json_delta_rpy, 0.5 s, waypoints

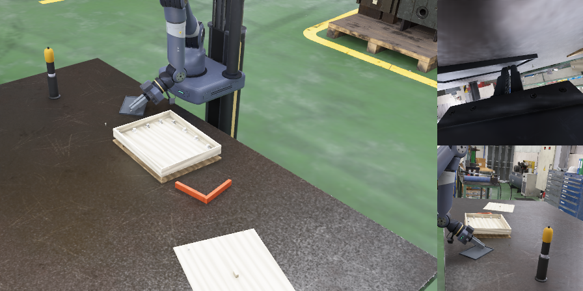R 421 82 18, 82 -20 -54, 24 97 -1, 6. Base. Camera 1514 1663 1062, -60 -60 -54, -73 68 5

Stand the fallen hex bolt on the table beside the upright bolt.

{"arm": {"position": {"x": 1.5, "y": 0.9, "z": 13.9}, "rotation": {"roll": 0.1, "pitch": 0.0, "yaw": 0.0}, "grip": 0.03}, "base": {"forward": 0.0, "left": 0.1, "turn_left": 0.0}}
